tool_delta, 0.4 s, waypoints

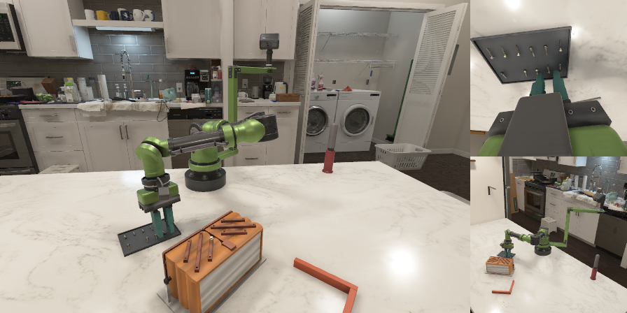R -191 391 519, 9 99 -11, 77 0 64, 20. Camera 417, 0 33 94, 100 0 0

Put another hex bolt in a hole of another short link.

R500503507500500502494
